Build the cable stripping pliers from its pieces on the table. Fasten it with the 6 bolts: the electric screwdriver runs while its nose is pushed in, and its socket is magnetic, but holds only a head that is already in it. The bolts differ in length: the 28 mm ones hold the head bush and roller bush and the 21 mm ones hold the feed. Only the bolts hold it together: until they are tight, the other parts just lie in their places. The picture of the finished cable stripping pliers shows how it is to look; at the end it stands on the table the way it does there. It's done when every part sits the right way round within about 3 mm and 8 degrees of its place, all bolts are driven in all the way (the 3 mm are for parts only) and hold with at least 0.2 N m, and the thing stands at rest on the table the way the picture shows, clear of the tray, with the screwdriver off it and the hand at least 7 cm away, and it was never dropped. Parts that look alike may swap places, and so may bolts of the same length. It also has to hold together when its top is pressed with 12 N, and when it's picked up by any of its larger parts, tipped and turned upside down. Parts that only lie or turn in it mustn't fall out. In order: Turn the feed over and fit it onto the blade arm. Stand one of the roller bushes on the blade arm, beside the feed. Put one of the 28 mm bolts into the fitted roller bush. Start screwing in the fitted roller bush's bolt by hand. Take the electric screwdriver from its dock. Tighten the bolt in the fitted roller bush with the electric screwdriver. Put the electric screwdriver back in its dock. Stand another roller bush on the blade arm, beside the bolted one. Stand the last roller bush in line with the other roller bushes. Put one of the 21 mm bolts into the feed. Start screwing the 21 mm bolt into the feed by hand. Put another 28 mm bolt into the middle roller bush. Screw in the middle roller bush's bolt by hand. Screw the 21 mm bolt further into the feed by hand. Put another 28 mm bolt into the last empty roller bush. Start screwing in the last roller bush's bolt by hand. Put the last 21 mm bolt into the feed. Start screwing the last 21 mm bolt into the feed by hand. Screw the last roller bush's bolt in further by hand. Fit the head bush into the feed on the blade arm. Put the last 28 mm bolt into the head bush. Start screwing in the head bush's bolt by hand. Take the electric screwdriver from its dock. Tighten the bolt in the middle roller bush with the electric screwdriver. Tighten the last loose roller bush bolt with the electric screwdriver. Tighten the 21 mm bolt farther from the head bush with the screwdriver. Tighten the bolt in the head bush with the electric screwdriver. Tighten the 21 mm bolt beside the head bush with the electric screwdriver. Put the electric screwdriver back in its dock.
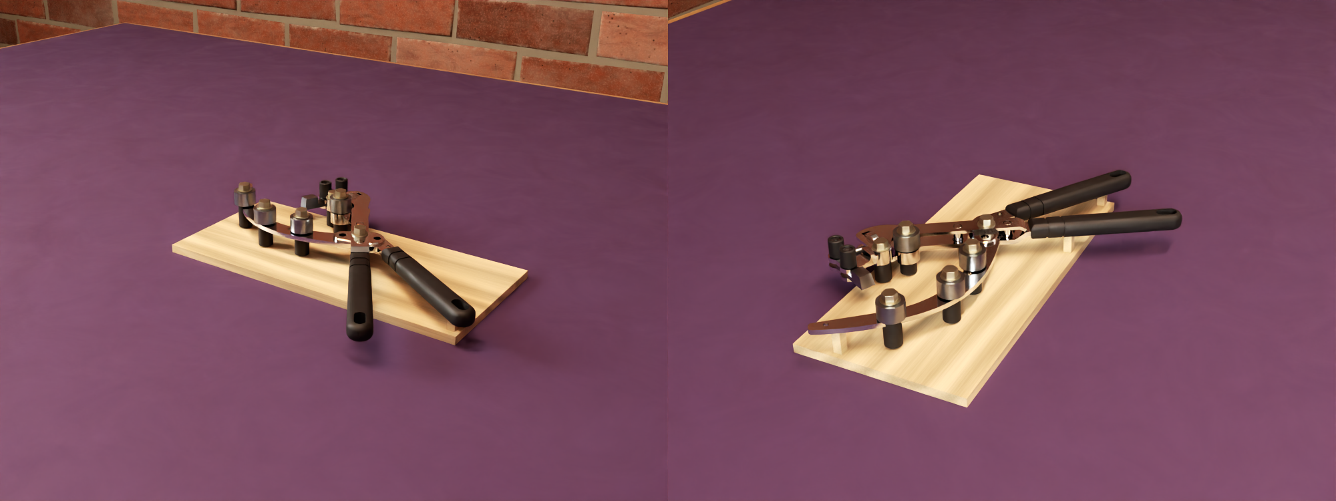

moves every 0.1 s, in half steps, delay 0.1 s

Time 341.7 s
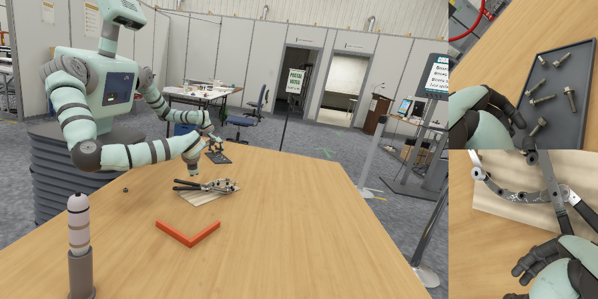C518 R481597482483519597516597484019t513523604i520555605m505555605e417572413 L503615575499600499402499520004t515473590i515448592m505464563e421580624

L499504499
hold
L496500499
Lt500495500i500503500
Lt500494500i500504500
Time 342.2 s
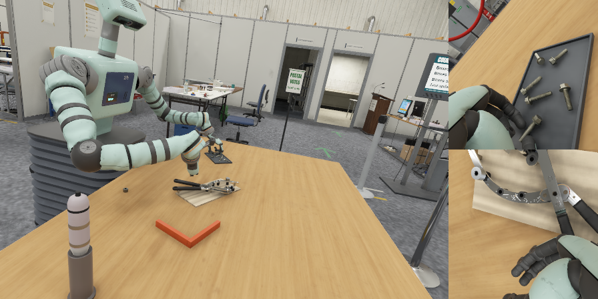C518 R481597482483519597516597484019t513523604i520555605m505555605e417572413 L503616575499600499402500520004t515473590i515448591m505464563e421580624

hold
Li500504501
Lt500498500i500504501
Lt500497500i500504501
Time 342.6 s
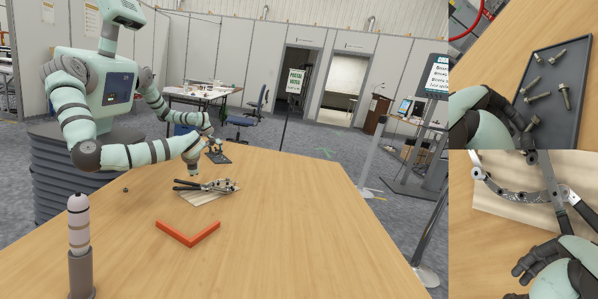C518 R481597482483519597516597484019t513523604i520555605m505555605e417572413 L503616575499600499402499520000t515468590i515452591m505464563e421580624

Lt500499499i500502499m500500499
Lt501494496i501505497m500500498
Lt502490493i502509494m500500497
Li502509494m500500497
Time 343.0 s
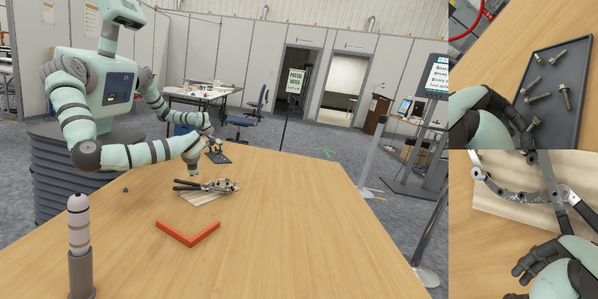C518 R481597482483519597516597484019t513523604i520555605m505555605e417572413 L503616575499600499402500520000t515466590i516454591m505464561e421580624

Lt501490494i502510494m500500497
Lt501490495m500500497
hold
Lm500500497
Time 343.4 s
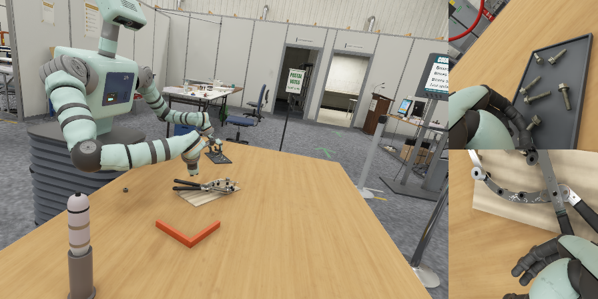C518 R481597482483519597516597484019t513523604i520555605m505555605e417572413 L503616575499600499402499520000t515466589i516455590m505464558e421580624

hold
Lm500500497
hold
Lm500499498
Lt502491495
Lm500499499
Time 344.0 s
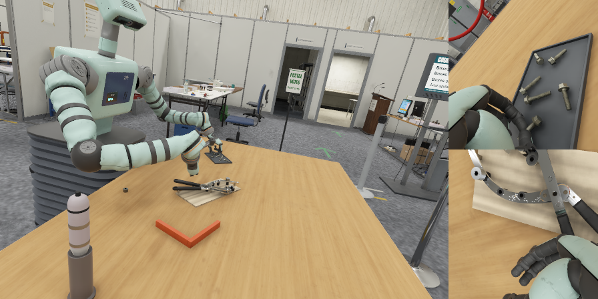C518 R481597482483519597516597484019t513523604i520555605m505555605e417572413 L503616575499600499402499520000t515466589i516455591m505463553e421580624

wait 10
L499492501
L499484501
L497476494i502510494
L492470485500498500500
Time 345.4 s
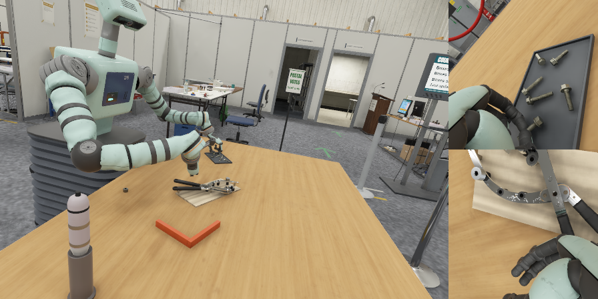C518 R481597482483519597516597484019t513523604i520555605m505555605e417572413 L503614575499600499402499520000t515466589i516455591m505462553e421579625

L488472469497496500500t502490495
L484480450493494502500
L481486438490492502500e510530460
L479486437492490500500i502511493
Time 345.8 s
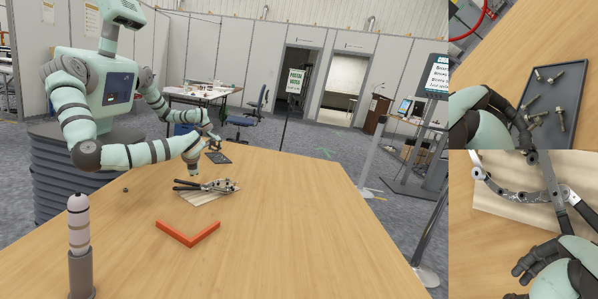C518 R481597482483519597516597484019t513523604i520555605m505555605e417572413 L501610566499600495401499516000t515465589i516455591m505462553e423583619

L478488436492490500500
L479488434490490502500
L479490431490492502500
L479490431492492500500
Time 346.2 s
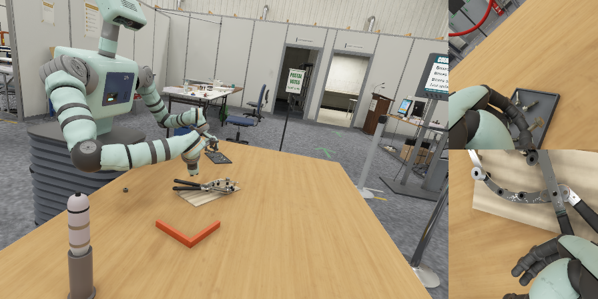C518 R481597482483519597516597484019t513523604i520555605m505555605e417572413 L496608552498599488400499508000t515466589i517455591m505462553e425589609

L478490433492490500500
L476492434492490500500
L476492434490492499500
L475492436490492499500
